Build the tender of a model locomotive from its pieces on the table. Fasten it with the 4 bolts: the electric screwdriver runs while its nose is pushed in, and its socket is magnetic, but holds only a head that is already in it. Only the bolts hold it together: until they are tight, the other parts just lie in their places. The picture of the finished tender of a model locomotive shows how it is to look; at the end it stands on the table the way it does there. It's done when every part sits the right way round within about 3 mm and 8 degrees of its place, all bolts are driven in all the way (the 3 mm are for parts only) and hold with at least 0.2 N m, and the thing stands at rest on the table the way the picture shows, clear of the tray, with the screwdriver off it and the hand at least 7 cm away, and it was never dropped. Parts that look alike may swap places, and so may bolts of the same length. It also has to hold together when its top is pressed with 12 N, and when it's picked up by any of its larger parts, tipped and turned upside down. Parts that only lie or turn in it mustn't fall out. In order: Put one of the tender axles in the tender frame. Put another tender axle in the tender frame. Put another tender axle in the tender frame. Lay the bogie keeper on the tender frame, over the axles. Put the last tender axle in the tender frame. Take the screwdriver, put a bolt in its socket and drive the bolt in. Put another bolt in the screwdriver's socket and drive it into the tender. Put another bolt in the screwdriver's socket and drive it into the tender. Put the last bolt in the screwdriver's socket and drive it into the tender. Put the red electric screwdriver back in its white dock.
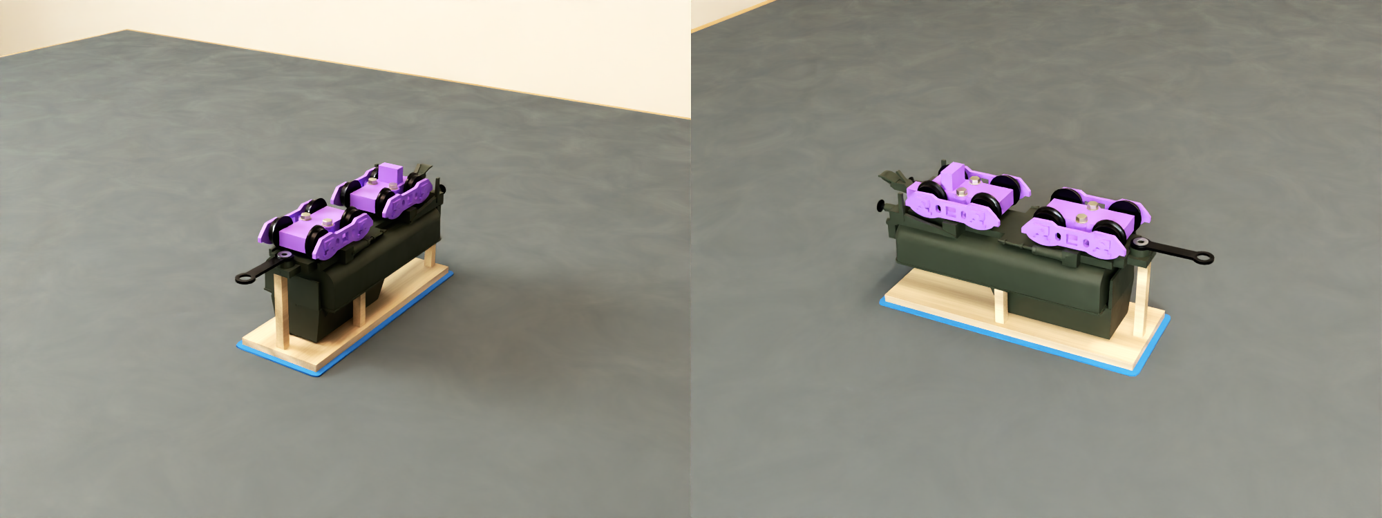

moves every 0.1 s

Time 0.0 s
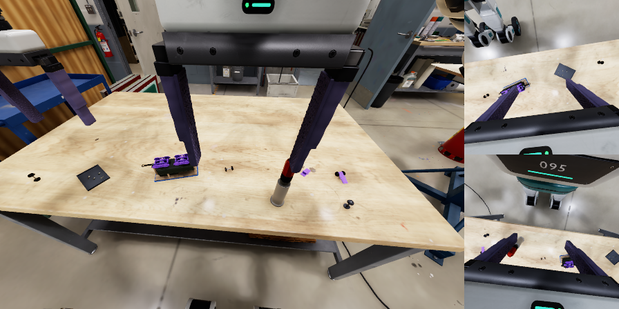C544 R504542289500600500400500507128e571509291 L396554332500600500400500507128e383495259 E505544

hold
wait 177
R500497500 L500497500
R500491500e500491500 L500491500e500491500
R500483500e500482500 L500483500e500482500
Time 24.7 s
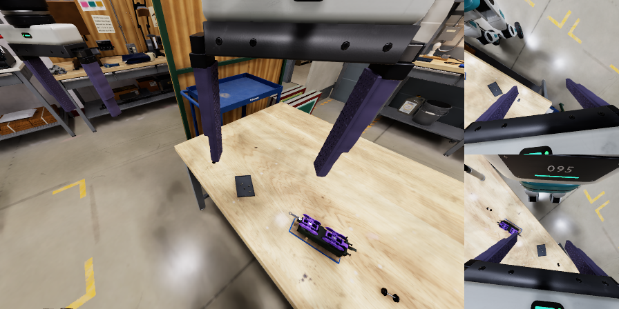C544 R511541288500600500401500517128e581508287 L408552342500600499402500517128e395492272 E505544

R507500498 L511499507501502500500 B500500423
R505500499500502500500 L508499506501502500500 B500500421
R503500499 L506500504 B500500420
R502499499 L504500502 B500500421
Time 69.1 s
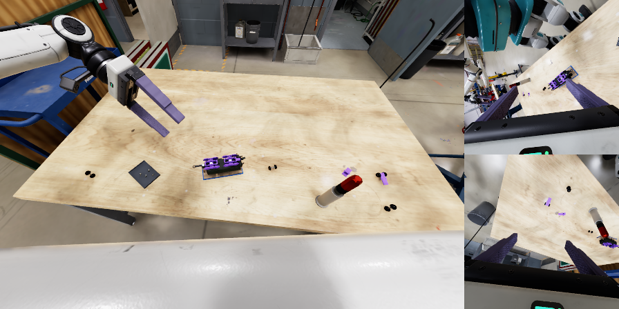C556 R667565302477579557407500463128e636555224 L458582325566567466440574531128e386528279 E498556

R497511498500501500460 L507505500500500500460
R494523495500500500460 L516511500500500500460
R490535491 L526518500
R487543489500500500460 L533523500500500500460
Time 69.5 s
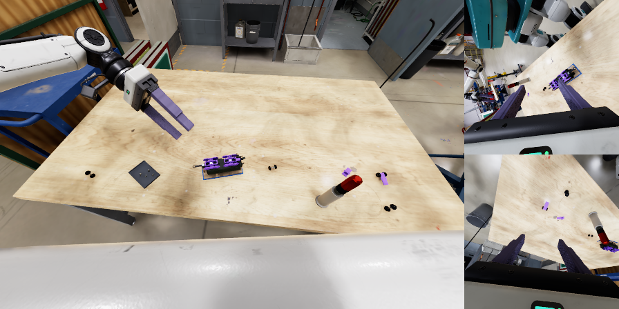C556 R664575300478579557407500463089e633563219 L465587325566567466440574531088e388531282 E498556

R486547488500500500460 L537524500500500500461
R486547488500499501460 L537525501
R485546489500499501460 L534525502
R484546490500500500462e480525481 L527522502
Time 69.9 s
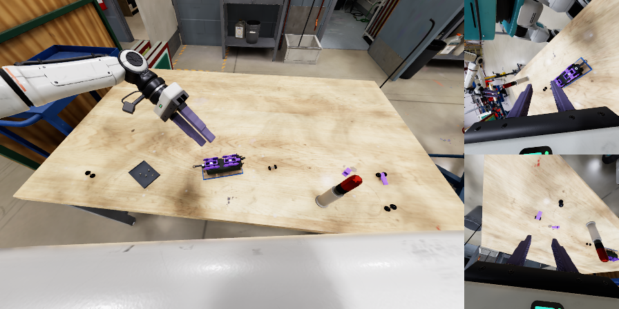C556 R657598295477579557407500463048e624576211 L482599326565567465440574531049e396536288 E498556

R484546489 L519515501
R484546488 L511508500
R485546487 L504503500
R485547487
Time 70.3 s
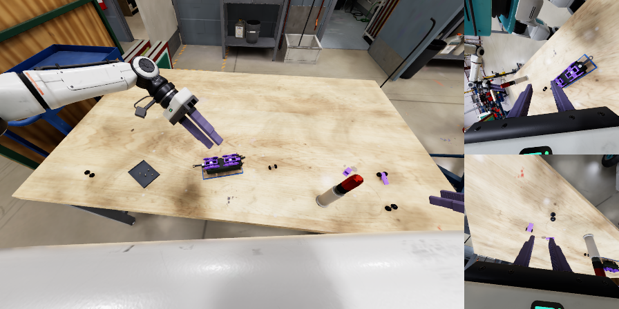C556 R650617289477579558407500463038e613586204 L486601326566567466440574531049e399539290 E498556

R485546488
R488539490
R492528493
R496516496
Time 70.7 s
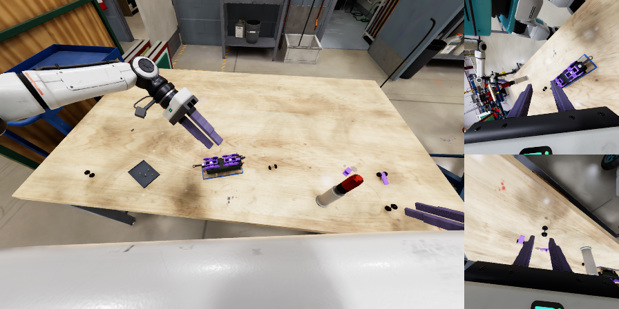C556 R646632286477579558407500463038e604592200 L486601326566567466440574531049e399539290 E498556

R498506498
R500501499
hold
hold
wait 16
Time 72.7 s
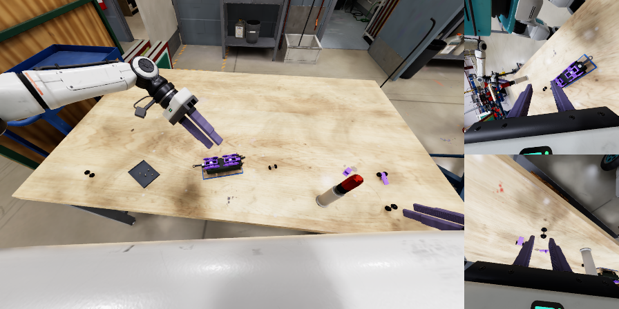C556 R646633285477579557407500463038e604592199 L486601326566567466440574531049e399538290 E498556

R498502502
R496505504500499500500
R494508506
R494511507500499500500
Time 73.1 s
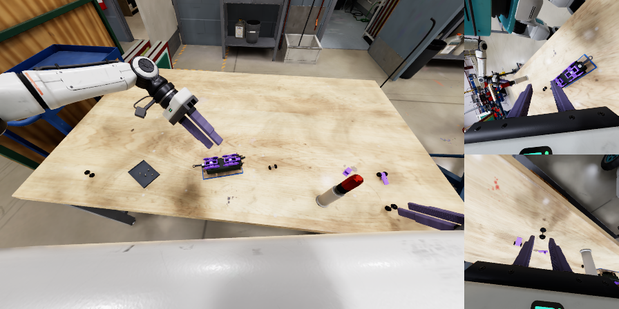C556 R644636287477579557407500462038e603593200 L486601326566567466440574531049e399538290 E498556

R496513505
R498514503
R499513503
R499511502
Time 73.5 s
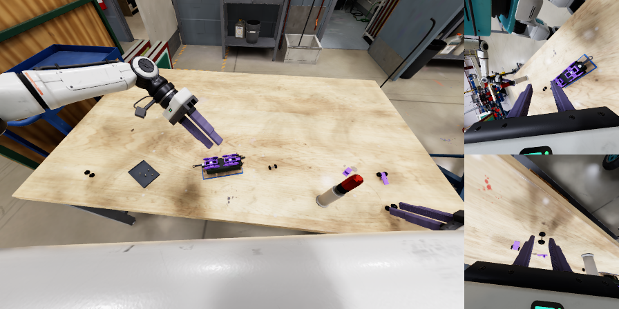C556 R643641289476579557408500462038e602594201 L486601326566567466440574531049e399538290 E498556

R499508501
R500505501
hold
R500501500
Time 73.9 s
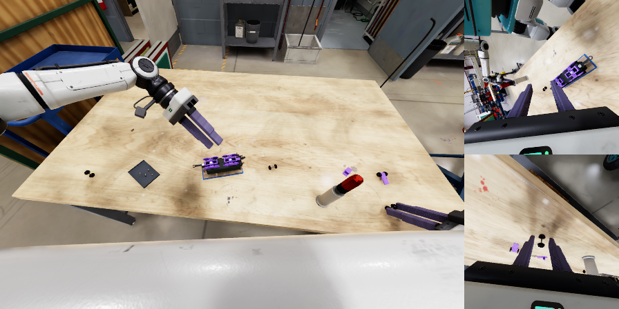C556 R642643289476579557408500462038e602595202 L486601326566567466440574531049e399538290 E498556

R500501500500500500478
hold
hold
hold
